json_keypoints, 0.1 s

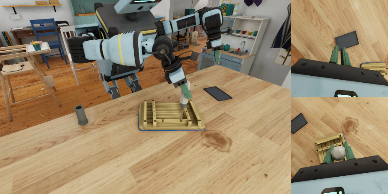R 678 -61 183, 33 41 -85, 78 -63 0, 30. L 529 340 195, 24 22 -95, 68 -73 0, 10. Base. Camera 1020 -490 506, -70 46 -55, 56 83 -1
{"right": {"points": [638.3, -109.7, 285.1, 658.5, -45.0, 182.9, 697.5, -76.4, 183.0]}, "left": {"points": [500.6, 314.7, 309.2, 539.2, 329.5, 195.5, 518.8, 351.5, 195.4]}, "base": [0.0, 0.0, 0.000]}

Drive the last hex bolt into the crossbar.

{"right": {"points": [638.0, -110.0, 279.9, 669.7, -54.3, 177.9, 685.3, -66.9, 177.9]}, "left": {"points": [500.8, 314.6, 309.0, 539.4, 329.4, 195.3, 518.9, 351.4, 195.2]}}
